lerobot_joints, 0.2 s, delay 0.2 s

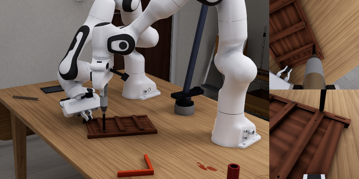R joints 42 31 -23 133 95 58 24, 487 -107 38, -7 77 -63, 100 9 0, 0. L joints 23 8 14 128 -3 45 -7, 493 41 211, -1 1 -100, 71 71 0, 32. Camera 1359 1529 774, -54 -78 -31, -83 56 2
{"right_j1.pos": 41.7, "right_j2.pos": 31.4, "right_j3.pos": -22.5, "right_j4.pos": 132.7, "right_j5.pos": 94.7, "right_j6.pos": 58.4, "right_j7.pos": 24.2, "right_grip.pos": 0, "left_j1.pos": 23.0, "left_j2.pos": 7.9, "left_j3.pos": 13.6, "left_j4.pos": 127.9, "left_j5.pos": -2.7, "left_j6.pos": 45.0, "left_j7.pos": -6.7, "left_grip.pos": 40}

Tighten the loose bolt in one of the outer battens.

{"right_j1.pos": 41.7, "right_j2.pos": 31.3, "right_j3.pos": -22.5, "right_j4.pos": 132.7, "right_j5.pos": 94.7, "right_j6.pos": 58.4, "right_j7.pos": 24.2, "right_grip.pos": 0, "left_j1.pos": 23.0, "left_j2.pos": 7.8, "left_j3.pos": 13.6, "left_j4.pos": 128.0, "left_j5.pos": -2.7, "left_j6.pos": 44.9, "left_j7.pos": -6.7, "left_grip.pos": 0}
